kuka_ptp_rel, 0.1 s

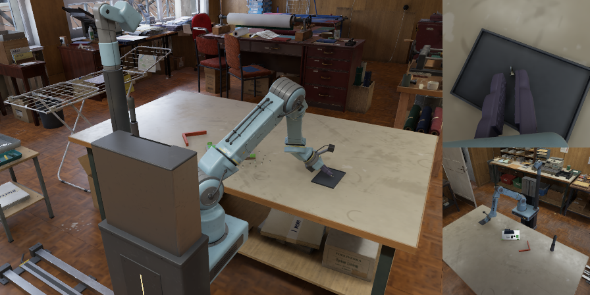R joints 28 49 20 107 -127 57 -54, 616 -250 789, 37 -67 -64, -87 -49 0, 12. Torso joints 429. Base. Camera -696 -570 1543, 75 49 -44, 54 -84 -2

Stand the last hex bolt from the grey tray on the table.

PTP_REL {A1 0.16, A2 0.45, A3 -0.15, A4 -0.30, A5 -0.54, A6 -0.28, A7 0.27}
